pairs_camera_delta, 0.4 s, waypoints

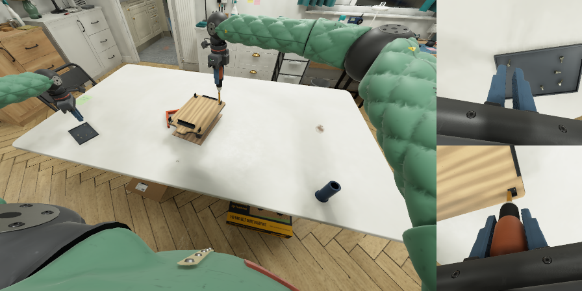R 4 -318 759, 2 65 76, 48 -67 57, 34. L -732 -146 835, -1 65 76, 49 66 -56, 11. Camera 601, 0 -65 -76

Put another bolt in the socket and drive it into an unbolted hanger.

R: position x=+0 y=-2 z=+1 grip=-34 | L: position x=+0 y=+0 z=+0
